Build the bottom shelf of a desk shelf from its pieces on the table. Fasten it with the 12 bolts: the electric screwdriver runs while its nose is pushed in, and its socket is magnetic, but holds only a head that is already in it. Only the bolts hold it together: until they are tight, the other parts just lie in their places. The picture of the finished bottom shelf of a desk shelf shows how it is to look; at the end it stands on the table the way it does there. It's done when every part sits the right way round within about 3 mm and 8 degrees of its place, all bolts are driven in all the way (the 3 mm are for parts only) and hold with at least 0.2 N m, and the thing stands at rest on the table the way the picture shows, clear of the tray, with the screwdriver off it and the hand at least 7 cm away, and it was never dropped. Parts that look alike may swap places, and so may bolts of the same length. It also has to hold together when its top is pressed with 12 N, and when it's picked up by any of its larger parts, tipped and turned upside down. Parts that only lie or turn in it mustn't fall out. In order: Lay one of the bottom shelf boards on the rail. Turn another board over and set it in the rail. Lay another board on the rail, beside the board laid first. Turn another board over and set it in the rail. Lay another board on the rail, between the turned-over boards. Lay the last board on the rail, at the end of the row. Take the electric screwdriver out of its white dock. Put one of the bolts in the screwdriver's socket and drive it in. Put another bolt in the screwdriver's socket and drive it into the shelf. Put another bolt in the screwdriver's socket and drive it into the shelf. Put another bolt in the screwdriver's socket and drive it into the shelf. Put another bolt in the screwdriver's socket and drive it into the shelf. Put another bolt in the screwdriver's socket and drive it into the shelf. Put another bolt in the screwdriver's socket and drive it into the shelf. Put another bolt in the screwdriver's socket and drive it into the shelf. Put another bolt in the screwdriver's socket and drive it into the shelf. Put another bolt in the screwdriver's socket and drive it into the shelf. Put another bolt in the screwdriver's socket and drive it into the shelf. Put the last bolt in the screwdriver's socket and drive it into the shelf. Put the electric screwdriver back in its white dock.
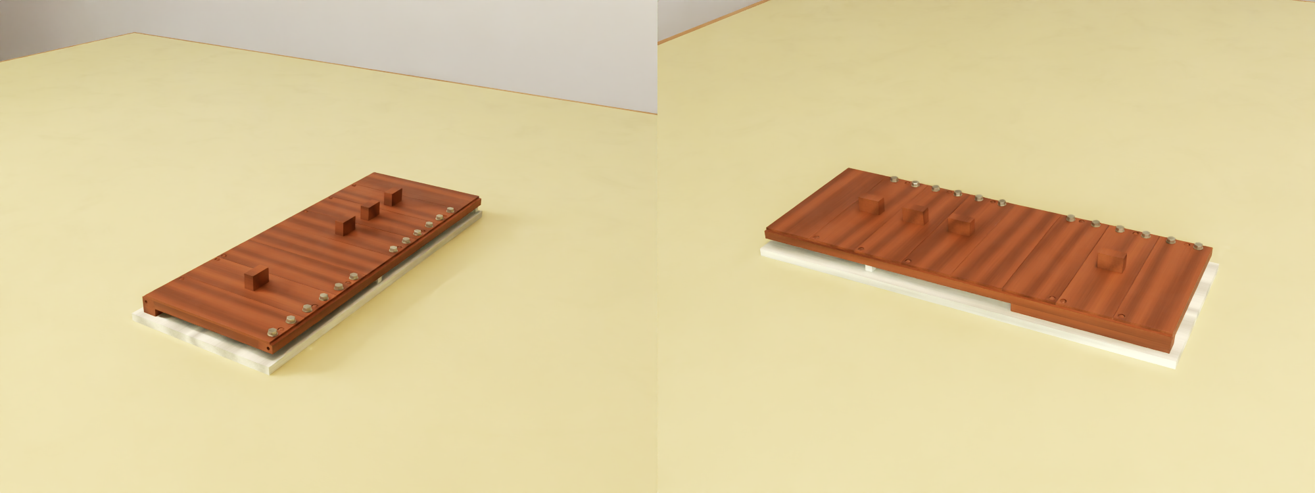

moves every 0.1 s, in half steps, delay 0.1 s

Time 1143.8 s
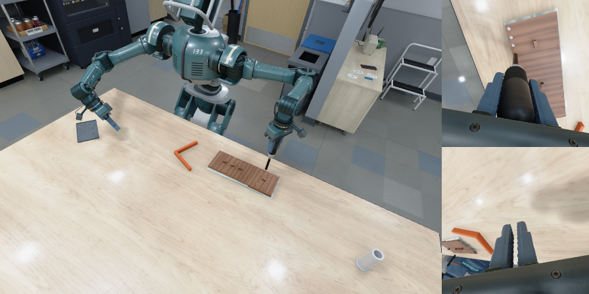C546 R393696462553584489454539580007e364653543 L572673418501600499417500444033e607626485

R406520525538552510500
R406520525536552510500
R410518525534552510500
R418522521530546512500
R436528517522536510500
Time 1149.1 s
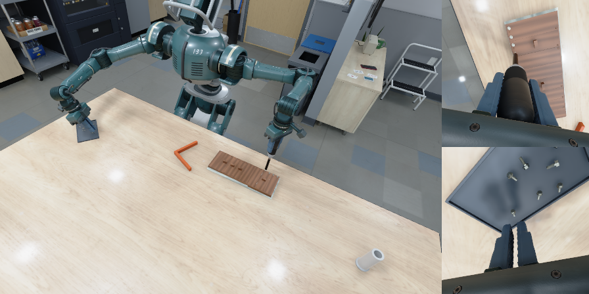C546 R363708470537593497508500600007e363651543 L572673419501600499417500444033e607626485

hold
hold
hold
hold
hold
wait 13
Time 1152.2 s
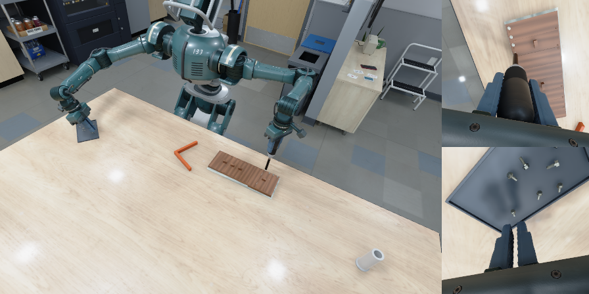C546 R363708470537593497508500600007e363651543 L572673419501600499417500444033e607626485

R502514500 L502504500
R502520502 L502506500
R502518502 L500504500
R500514502
R500510500 L500500498
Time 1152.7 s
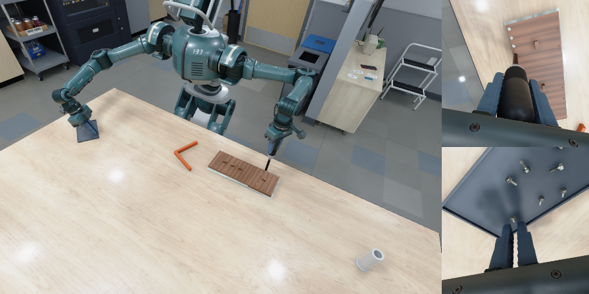C546 R364712470537593497508500600007e364652543 L573674418501600499417500444033e607626485

R500506500
R500504502500500500493 L502500500
L502498502
L500498504
hold
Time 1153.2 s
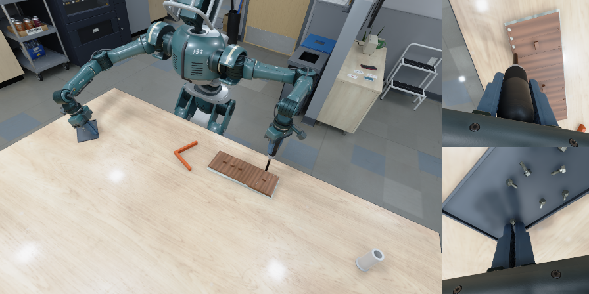C546 R364712470537593497508500600002e364653543 L573675419500600499417500444033e607626485

L498498502
L496498502
L496498500502500500500
L498498498
L498498496
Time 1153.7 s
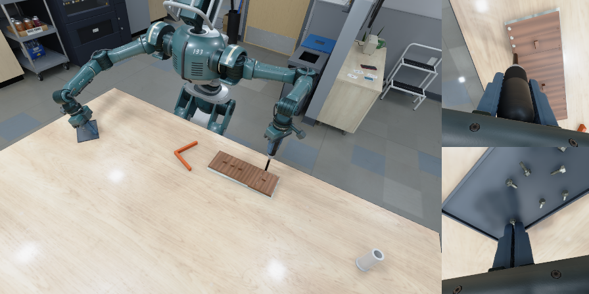C546 R364712470537593497508500600002e364653544 L572675419501600499417500444033e607626485

L500498498
hold
L502500502
hold
hold
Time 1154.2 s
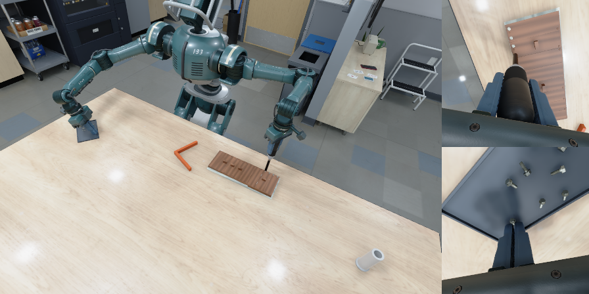C546 R364712470537593497508500600002e364653544 L573675418500600500417500444033e607626485

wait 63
R500500500
R500490500
R506478498498496498500 L500500498
R520466496492488498500 L500502498
R544466489486476496500 L498504500
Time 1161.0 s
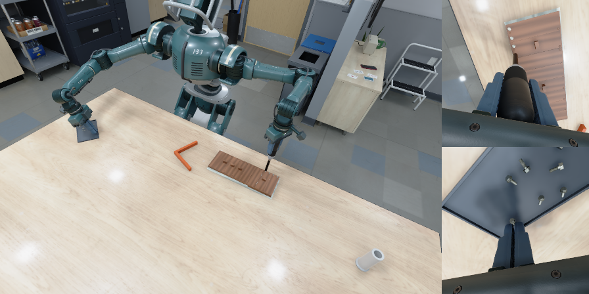C546 R365709470538592497506501600002e363651544 L573675418500600500417500444033e607626485

R570470479476462494500 L498506502
R588478473470454494500 L500506500
R596480471468452496500 L500508500
R598482471466450496500 L500510500
R598484471466450496500
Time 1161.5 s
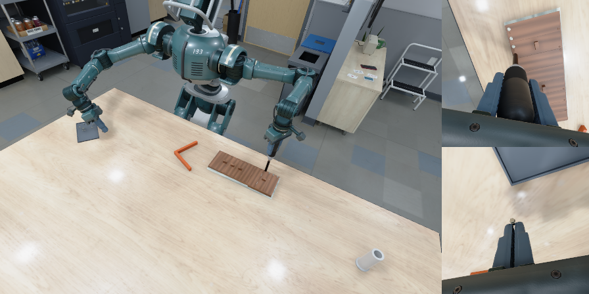C546 R386702464544589490469526591002e364654544 L573676418501600499417500444033e607626485

R600486473466452496500 L500508500
R602486469464454498500 L500510500
R604486467462454500500
R602488467460454500500
R602492467460454500500
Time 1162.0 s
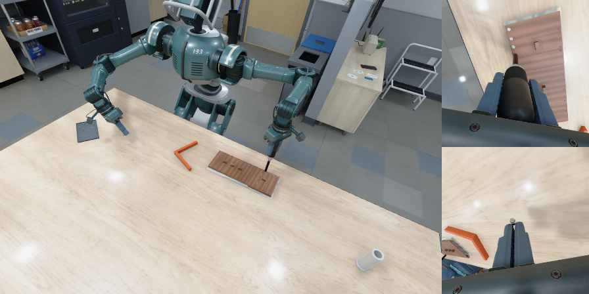C546 R414698455552584482435552555002e369659537 L573676418501600499417500444033e607626485

R602492467460454502500
R600494471458456503500 L500510500
R600494475458458503500
R600494475458458505500
R598496471456458505500
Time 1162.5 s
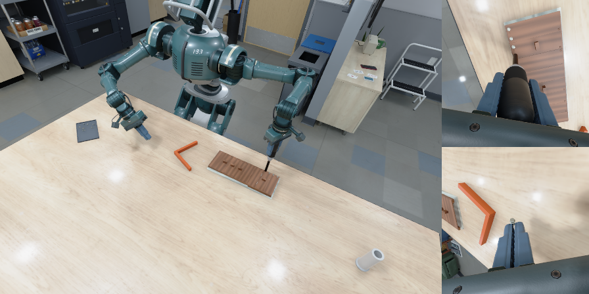C546 R439697448558577475421561506002e375663529 L573677418501600499417500444033e607626485

R596500471456460505500
R598502473456462507500 L500510500
R602504473454462509500
R600506471454464509500
R598508469454464509500
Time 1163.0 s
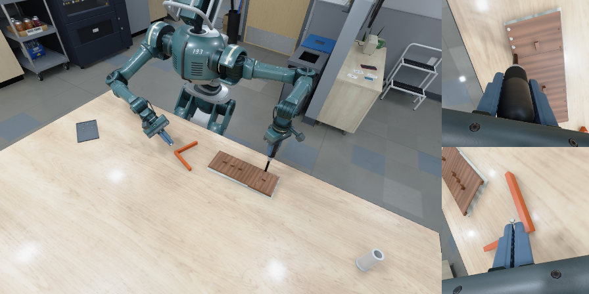C546 R469697440565569467427544447002e390669516 L573677418501600499417500444033e607626485

R596510469452466509500
R594510471454468511500
R584508475458472511500
R566506481466478510500 L500510500
R542504487478486506500
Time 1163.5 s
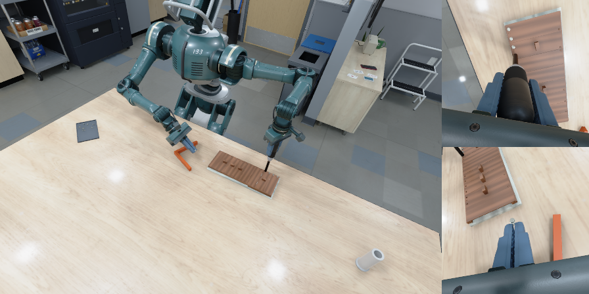C546 R494698432569560461446508416002e405671508 L573677418501600499417500444033e607626485

R520502492488492504500
R508500496
hold
R500500500
hold
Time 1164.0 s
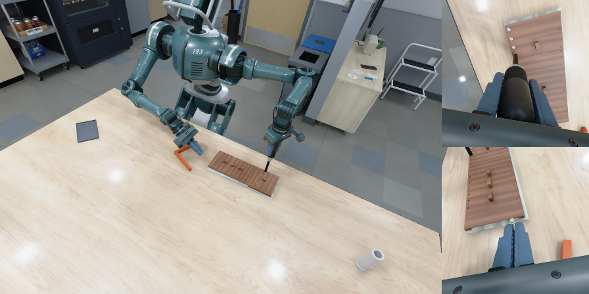C546 R499699431570559460450500413002e407671507 L573677418501600499417500444033e607626485

hold
hold
hold
hold
hold
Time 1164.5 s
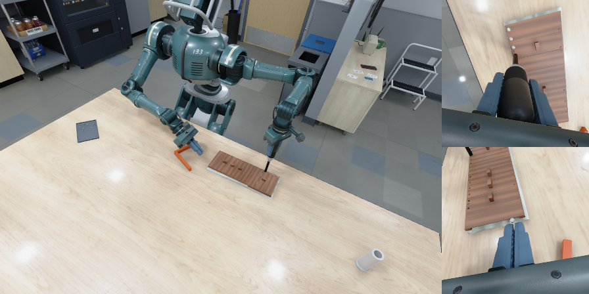C546 R499699431570559460450500413002e407671507 L573677418501600499417500444033e607626485

hold
hold
hold
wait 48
L500504502
L502502500500500502500
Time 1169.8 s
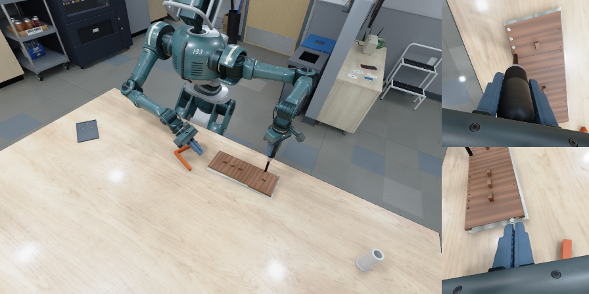C546 R499699431570559460450500413002e407671507 L573677418501600499417500444033e607626485

L504500500502500504500
L510500494504500508500
L516504490508500514500
L524506484514500522500
L530506480516502526500
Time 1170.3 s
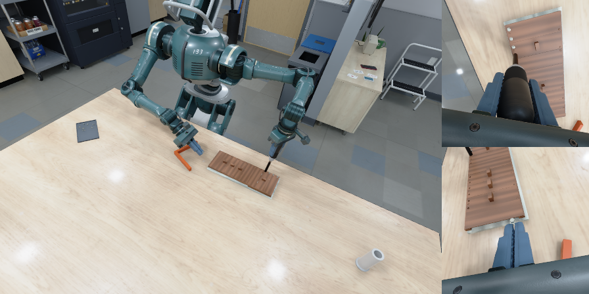C546 R499699431570559460450500413002e407671507 L575677417492600504418495443033e607626485

L532510480516502528500
L532512482516500528500
L526512484514498524500
L520510488510500518500
L512504494506500510500
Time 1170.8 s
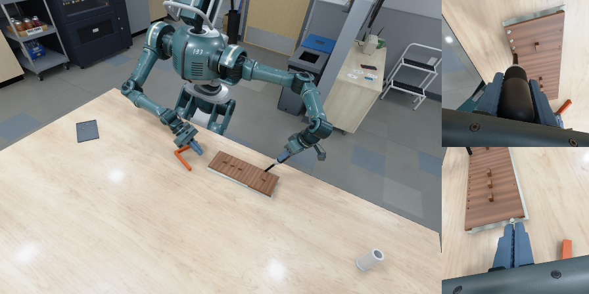C546 R499699431570559460450500413002e407671507 L584679412466592519420482442033e603628476

L506494498502500504500
L502478500500500500500
L496462500498498496500
L470460508496492494500
L438462521494484492500
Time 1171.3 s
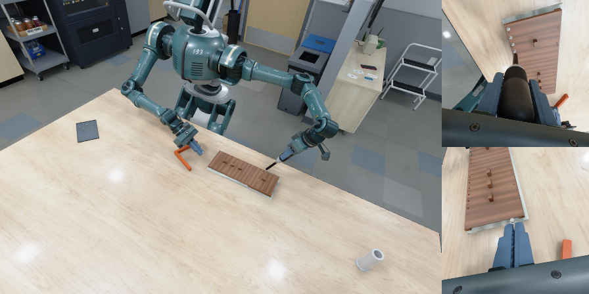C546 R499699431570559460450500413002e407671507 L583674412466592519421482441033e603628475

L418468529494478490500e516500536
L410470533494474490500
L404472533492474492500
L402470533492474492500
L402472533492474494500
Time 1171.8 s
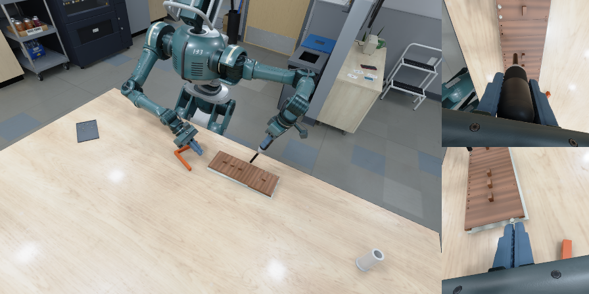C546 R499699431570559460450500413002e407671507 L557665421473596504436485425033e606627483

L400474533492474494500
L400478535492474494500
L402480537490474494500
L402484537490474496500
L402484537490474496500
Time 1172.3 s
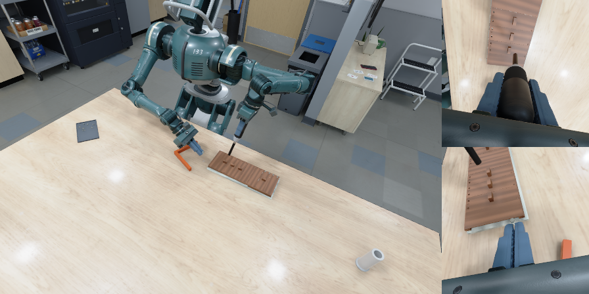C546 R499699431570559460450500413002e407671507 L533660429479597490453481414033e604627477

L400484537490474496500
L402486535490474498500e431502405
L418494529490476500500
L438502523492482500500e443496441
Re498508500 L464510514496490500500
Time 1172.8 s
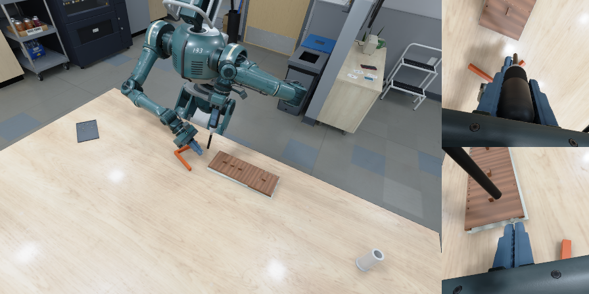C546 R499699431570559460450500413002e407670507 L507658439486596476474473407033e586628452

L486514506e488500490
Re498506500 L500510502
Le504494504
hold
hold
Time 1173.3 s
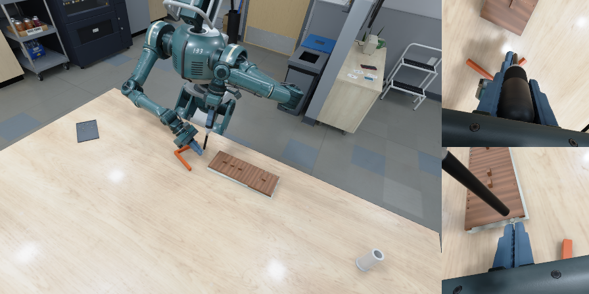C546 R499698431570559460450500413002e407670507 L505660439486596476475473407033e585628451

hold
hold
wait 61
L500500500
L500504500500502502500
L502508498500506504500
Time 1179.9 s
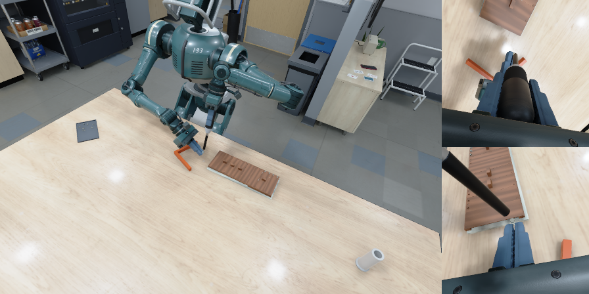C546 R499699431570559460450500413002e407670507 L505660439486596476475473407033e585628451

L504512498500510504500
L504516500498512504500
L502514500498514502500
L502508500498512498500
L500504498498510496500
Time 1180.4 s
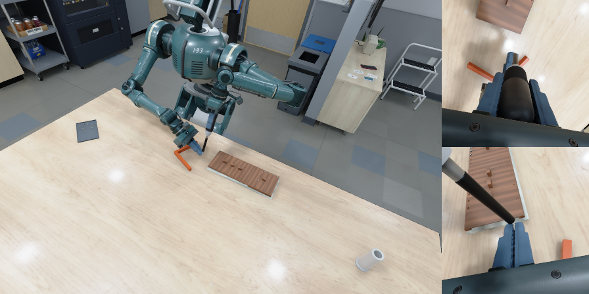C546 R499699431570559460450500413002e407670507 L506664439481595476465471411033e589629455

L498502496498510498500
R500498500 L496498492502510496500
L494496490506510494500
L490496484512510490500
L488496478516508488500
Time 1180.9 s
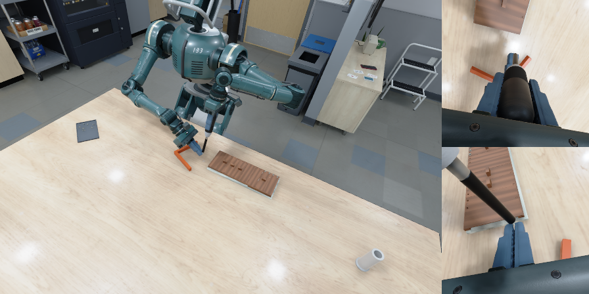C546 R499699431570559460450500413002e408670507 L505664436485597483455478413033e585630451

L486496476518508488500
L484496476520508486500
L486498480514510488500
L492500488508516494500
L498500494504522498500
